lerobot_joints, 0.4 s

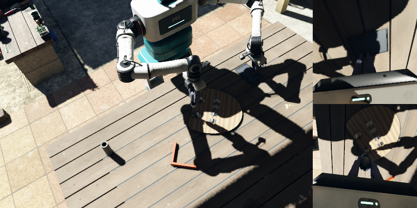R joints 96 30 -96 98 -85 86 -22, 459 -111 179, 0 0 -100, 100 -1 0, 31. L joints 63 62 -82 105 -116 86 -51, 427 378 35, 2 22 -98, -99 10 0, 11. Torso joints 362. Base. Camera 1113 -584 1287, -54 21 -81, 51 85 -12
{"right_j1.pos": 96.1, "right_j2.pos": 30.2, "right_j3.pos": -95.9, "right_j4.pos": 98.1, "right_j5.pos": -85.0, "right_j6.pos": 86.5, "right_j7.pos": -22.1, "right_grip.pos": 24, "left_j1.pos": 63.3, "left_j2.pos": 62.5, "left_j3.pos": -82.2, "left_j4.pos": 104.5, "left_j5.pos": -116.2, "left_j6.pos": 85.6, "left_j7.pos": -51.3, "left_grip.pos": 8, "t1.pos": 362.2, "forward.pos": 0.0, "left.pos": 0.0, "turn_left.pos": 0.0}

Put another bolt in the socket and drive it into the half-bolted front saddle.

{"right_j1.pos": 96.1, "right_j2.pos": 30.2, "right_j3.pos": -95.9, "right_j4.pos": 98.1, "right_j5.pos": -85.1, "right_j6.pos": 86.4, "right_j7.pos": -22.1, "right_grip.pos": 17, "left_j1.pos": 63.6, "left_j2.pos": 68.7, "left_j3.pos": -83.1, "left_j4.pos": 106.9, "left_j5.pos": -112.1, "left_j6.pos": 74.3, "left_j7.pos": -102.0, "left_grip.pos": 8, "t1.pos": 362.1, "forward.pos": -0.1, "left.pos": 0.0, "turn_left.pos": 0.0}
